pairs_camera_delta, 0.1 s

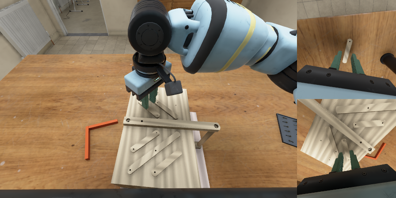R 1 8 375, 0 62 78, -70 56 -44, 21. L -753 180 450, 0 62 78, 30 -75 60, 30. Base. Camera 500, 0 -62 -78

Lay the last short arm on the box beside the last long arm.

R: position x=+0 y=-10 z=-13 | L: position x=+0 y=+0 z=+0 | base forward=+0 left=+0 turn_left=+0.0
